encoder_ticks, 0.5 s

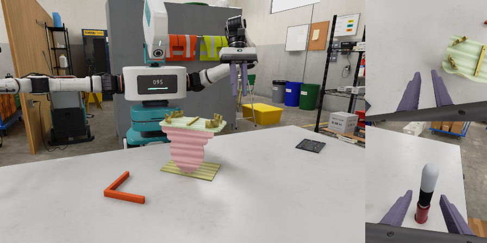R joints 107 80 -105 47 -44 59 -60, 565 -673 158, 80 20 -57, 25 -97 0, 64. L joints 122 42 -91 83 -79 96 32, 547 239 280, 34 -6 -94, -18 -98 0, 25. Torso joints 207. Base. Camera 1309 -189 409, -93 25 -27, 26 96 0
3265,2959,857,2585,1543,2716,1364,64,3436,2531,1017,2997,1146,3144,2413,25,207,0,0,2048

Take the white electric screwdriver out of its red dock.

3204,2904,861,2530,1601,2690,1331,64,3436,2531,1017,2997,1146,3144,2413,25,207,0,0,2048
